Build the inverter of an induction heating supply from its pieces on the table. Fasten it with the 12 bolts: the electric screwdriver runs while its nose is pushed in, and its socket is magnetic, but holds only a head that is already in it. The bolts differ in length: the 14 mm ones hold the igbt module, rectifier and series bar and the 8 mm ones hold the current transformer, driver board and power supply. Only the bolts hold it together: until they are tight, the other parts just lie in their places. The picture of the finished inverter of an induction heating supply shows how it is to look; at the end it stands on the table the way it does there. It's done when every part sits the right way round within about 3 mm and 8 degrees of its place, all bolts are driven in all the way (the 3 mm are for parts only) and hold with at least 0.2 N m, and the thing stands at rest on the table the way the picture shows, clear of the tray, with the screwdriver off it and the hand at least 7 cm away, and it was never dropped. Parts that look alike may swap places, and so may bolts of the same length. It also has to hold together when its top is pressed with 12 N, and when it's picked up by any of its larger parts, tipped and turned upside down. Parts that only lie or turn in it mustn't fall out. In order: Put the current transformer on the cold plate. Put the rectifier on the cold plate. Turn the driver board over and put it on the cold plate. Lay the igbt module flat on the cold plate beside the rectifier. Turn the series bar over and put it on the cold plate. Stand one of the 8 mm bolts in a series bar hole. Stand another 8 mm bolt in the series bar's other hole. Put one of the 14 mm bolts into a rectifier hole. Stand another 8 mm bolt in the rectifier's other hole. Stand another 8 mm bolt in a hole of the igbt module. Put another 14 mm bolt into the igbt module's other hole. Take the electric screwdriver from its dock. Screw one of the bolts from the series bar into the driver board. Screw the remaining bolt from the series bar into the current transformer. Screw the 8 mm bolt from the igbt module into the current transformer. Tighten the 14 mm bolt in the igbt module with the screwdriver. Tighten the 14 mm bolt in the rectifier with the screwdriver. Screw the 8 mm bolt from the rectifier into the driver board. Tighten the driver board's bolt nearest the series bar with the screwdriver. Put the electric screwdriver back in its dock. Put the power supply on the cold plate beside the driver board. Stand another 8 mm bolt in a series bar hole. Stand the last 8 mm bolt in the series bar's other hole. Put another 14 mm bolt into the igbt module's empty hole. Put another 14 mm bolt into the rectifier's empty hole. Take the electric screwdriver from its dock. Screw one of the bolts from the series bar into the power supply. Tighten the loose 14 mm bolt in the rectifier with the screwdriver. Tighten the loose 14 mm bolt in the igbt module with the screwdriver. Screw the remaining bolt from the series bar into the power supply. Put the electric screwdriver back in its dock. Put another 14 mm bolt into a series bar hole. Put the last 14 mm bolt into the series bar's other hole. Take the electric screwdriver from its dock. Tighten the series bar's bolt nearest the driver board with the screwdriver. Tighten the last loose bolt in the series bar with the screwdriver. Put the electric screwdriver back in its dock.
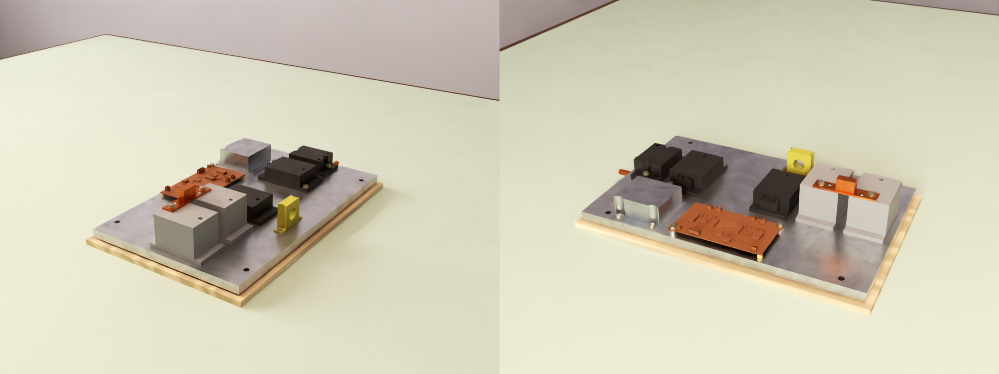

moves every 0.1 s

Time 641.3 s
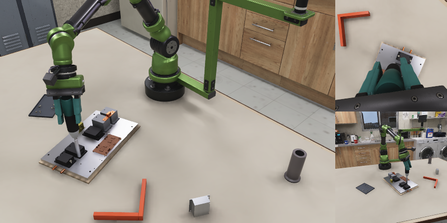C536 R430642437503594465400500493038e467565520

hold
hold
hold
hold
R500504500
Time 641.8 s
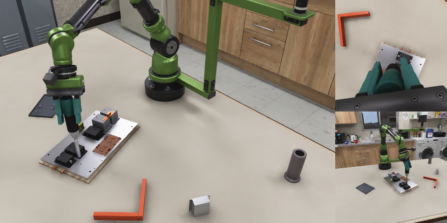C536 R430642437503594465400500493038e467565520

hold
hold
hold
hold
hold
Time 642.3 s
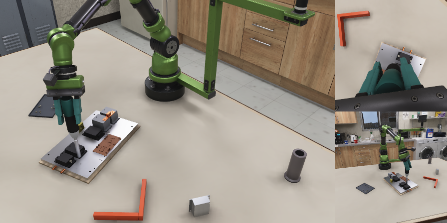C536 R430642437503594465400500493038e467565520

hold
R500504500
hold
hold
hold
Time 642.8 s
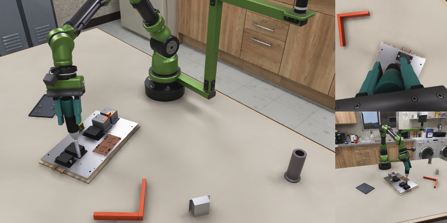C536 R430643437503594465400500493038e467565520

hold
hold
hold
R500504500
hold
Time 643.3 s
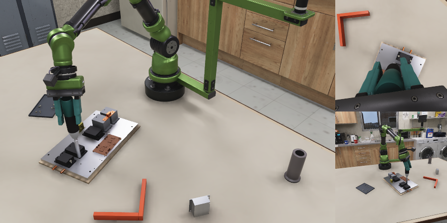C536 R430643437503594465400500492038e467565520

hold
hold
hold
hold
R500501500
R500499500
R500499500
R500500500
R500500500
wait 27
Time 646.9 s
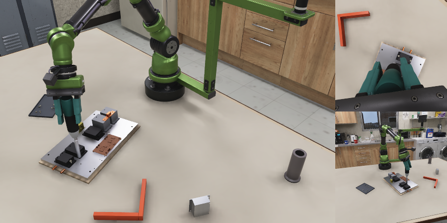C536 R430642437503594465400500493038e467565520

hold
hold
hold
hold
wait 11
R500497500
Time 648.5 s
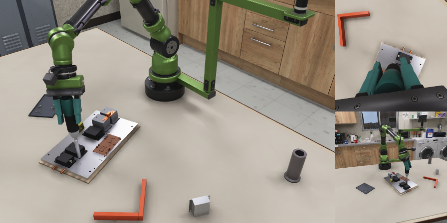C536 R430642437503594465400500492038e467565520

R500492500
R500488500
R500486500e499499504
R498485497
R495481493
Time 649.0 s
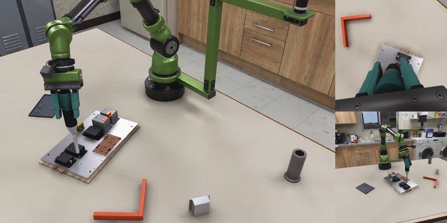C536 R429636436503594465400500493038e467564521

R492483490
R490490489
R492495491
hold
hold
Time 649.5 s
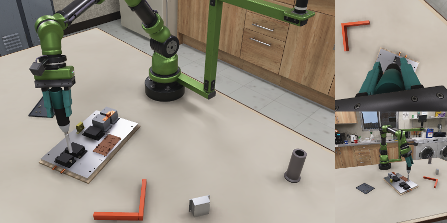C536 R426632432503594465400500493038e465567517

hold
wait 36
R500503498
R499508494
R499510494
R499510497
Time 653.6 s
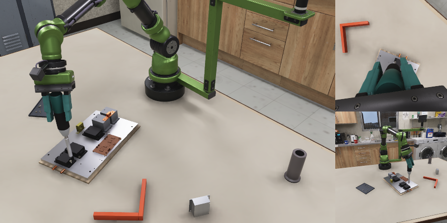C536 R425635430503594465400500493038e464568516

R499509499
R499508500
R500504500
hold
hold
hold
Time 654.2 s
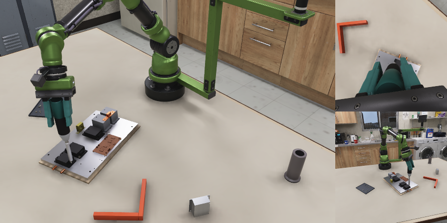C536 R425639430503594465400500493038e463569515

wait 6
R499500501
hold
R499501501
hold
R500501500
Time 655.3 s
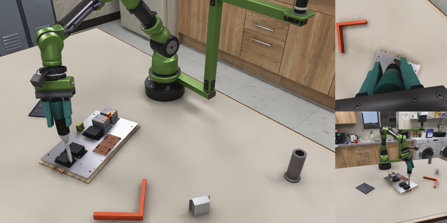C536 R425639430503594465400500493038e463569515

hold
hold
R501501500
hold
R501502499
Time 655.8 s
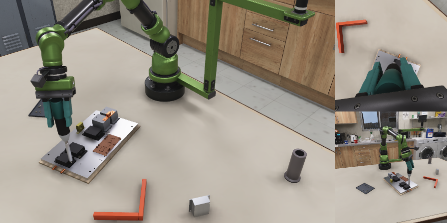C536 R425639430502594465400500493038e463569515

R500503499
R500504500
R500504500
R500504500
R501504500
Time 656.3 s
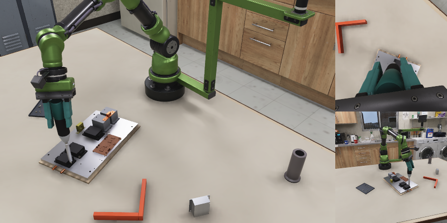C536 R425640430502594465400500493038e463569515

R501505500
hold
R500504500
hold
R500503500
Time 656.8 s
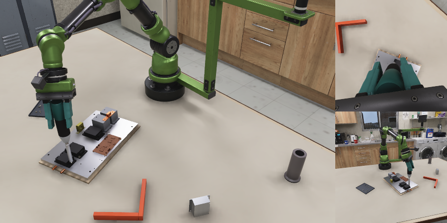C536 R425641430502594465400500493038e463569515

hold
R500504500
hold
hold
hold
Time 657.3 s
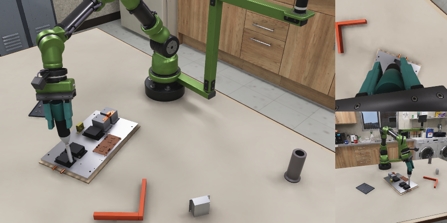C536 R425641430502594465400500493038e463569515

hold
hold
R500504500
hold
hold
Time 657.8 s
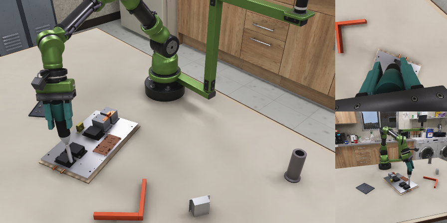C536 R425641430502594465400500493038e462569515

hold
hold
hold
hold
R500504500
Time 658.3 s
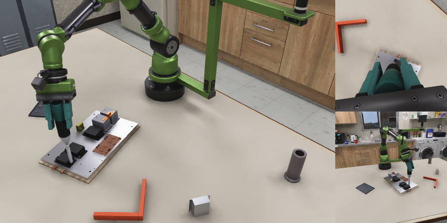C536 R425641430502594465400500493038e462570515

hold
hold
hold
hold
hold
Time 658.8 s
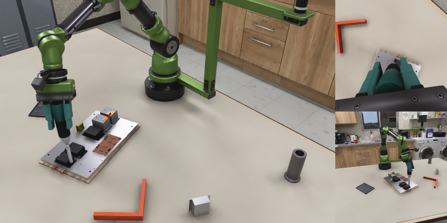C536 R425641430503594465400500493038e462570515

hold
R500504500
hold
hold
hold
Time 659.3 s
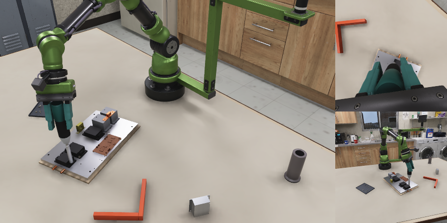C536 R425642430503594465400500493038e462570515

hold
R500504500
hold
hold
hold
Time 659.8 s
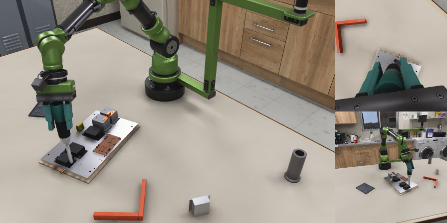C536 R425642430503594465400500493038e462570514

hold
hold
R500504500
hold
hold
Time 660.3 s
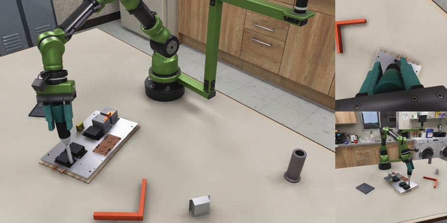C536 R425642430503594465400500492038e462570514

hold
hold
hold
R500504500
hold
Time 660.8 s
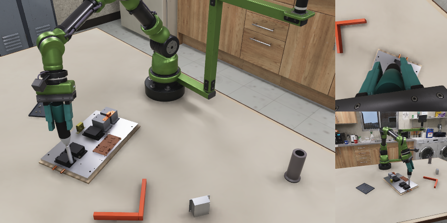C536 R425642430503594465400500492038e462570514

hold
hold
hold
R500502500
R500500500
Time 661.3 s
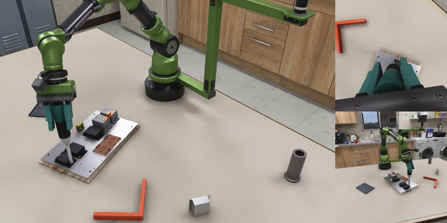C536 R425642430503594465400500492038e462570514

R500499500
R500499500
hold
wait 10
R500497500
R500493500
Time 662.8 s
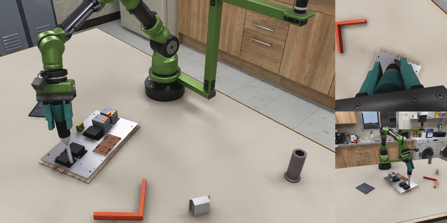C536 R425641430503594465400500492038e462570515

R500489500
R500486500
R496487502
R491487506500501500500
R484489512500502500500
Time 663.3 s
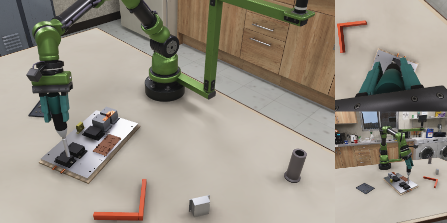C536 R423635431502594465400500494038e463569516

R478491516500503500500
R478494516500503500500
R482497512
R490499507500501501500
R496499503
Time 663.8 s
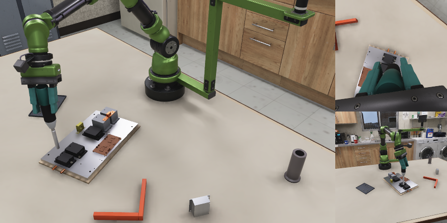C536 R414633437501594465400500497038e461569518

hold
hold
hold
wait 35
R499503498
R498508495
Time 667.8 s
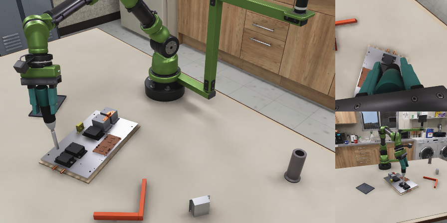C536 R414634437500594465400499497038e461569518

R498511495
R498511497
R499509499
R500508500
R500505500
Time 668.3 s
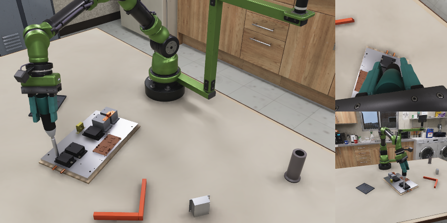C536 R413640436500594465400499497038e459571516

hold
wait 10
R500500500
hold
R501501500
R501501500
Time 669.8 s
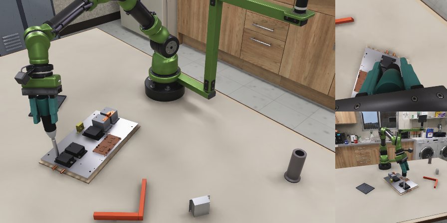C536 R413641435500594465400499497038e459571516

R500501500
R500503500
R500504500
R500504500
R500504500
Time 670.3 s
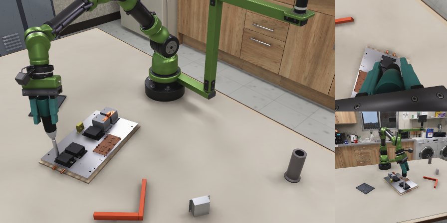C536 R413641435500594465400499497038e459571516

hold
hold
R500503500500500500500
hold
R500501500
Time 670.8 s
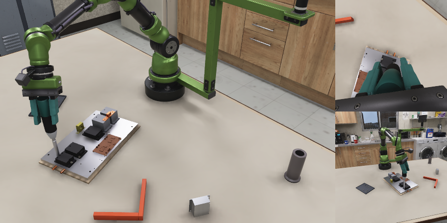C536 R413642435501594465400500497038e459571516

R500500500
R500499500
hold
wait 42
R500498500
R500494500
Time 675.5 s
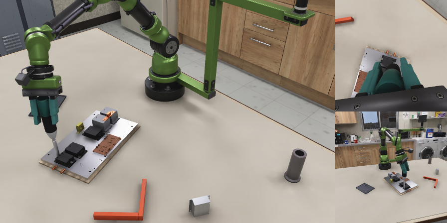C536 R413641435501594465400500497038e459571516

R500489500
R500488500
R501487500
R501480500
R509478501500499500500
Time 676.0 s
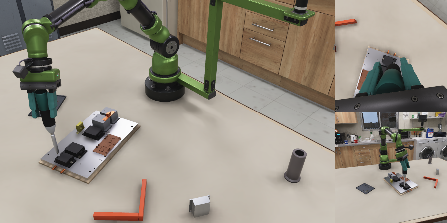C536 R414635435500594465400500497038e460570516

R528487504500497500500e514487512
R546496506500496500500
R553500508500496500500
R553500508500496499500
R550501508501496499500
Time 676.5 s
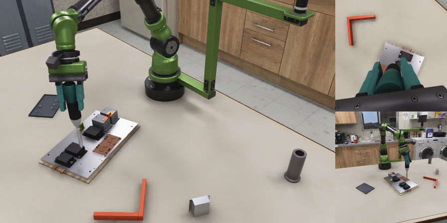C536 R436632439503594465400499491038e472561524

R543502507501496500500
R531502505500497500500
R519502503500498499500
R509501502
hold
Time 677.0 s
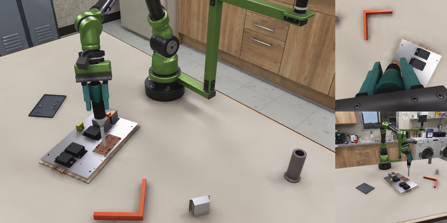C536 R450633441505594465401500486038e480558528

hold
hold
hold
hold
hold
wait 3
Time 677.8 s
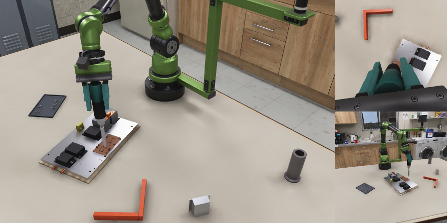C536 R450633441505594465401500486038e480558528

hold
hold
hold
hold
hold
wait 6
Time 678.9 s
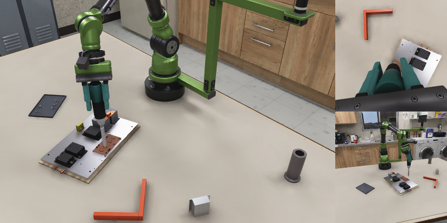C536 R450633441505594465401500486038e480558528

hold
hold
hold
hold
hold
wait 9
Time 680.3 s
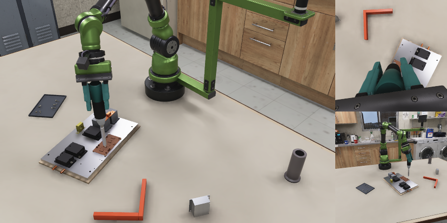C536 R450633441505594465401500486038e480558528

hold
hold
hold
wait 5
R500502498
R499506494
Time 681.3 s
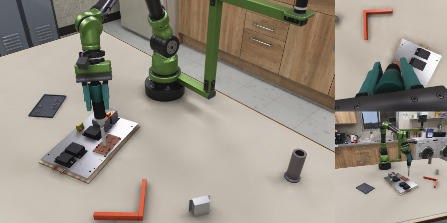C536 R450634441505594465401500486038e479558528

R499509494
R500510496
R500509498
R500507499
R500504500
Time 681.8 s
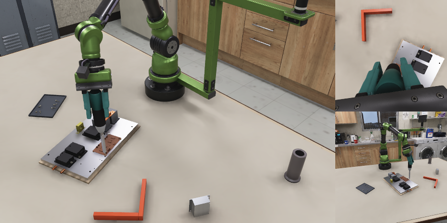C536 R450639438505594465401500486038e477559526

hold
hold
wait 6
R500500501
hold
R499500501
